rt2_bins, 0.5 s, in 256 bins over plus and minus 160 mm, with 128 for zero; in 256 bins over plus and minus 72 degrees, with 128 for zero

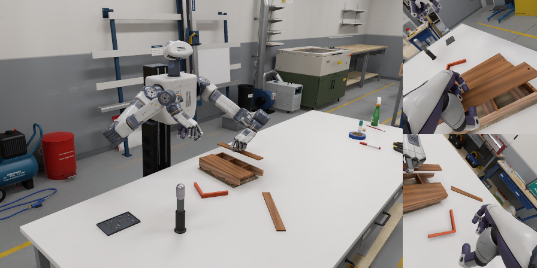R 501 -340 258, 0 0 -100, 94 34 0, 30, tips 16 16 107, 16 79 108, 6 44 74, -10 40 66, -21 39 60. L 541 1 117, -18 -1 -98, 14 99 -4, 21, tips 16 -22 107, 17 -71 108, 6 -45 63, -10 -43 56, -21 -42 51. Base. Camera 1530 -1439 815, -62 71 -33, 75 66 3

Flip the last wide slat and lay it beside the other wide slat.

0 128 128 128 128 128 128 175 128 128 128 128 128 128 128 128 128 128 128 128 128 128 128 127 124 110 128 130 128 241 128 128 128 128 128 128 128 128 128 128 128 128 128 128 128 128 128 128
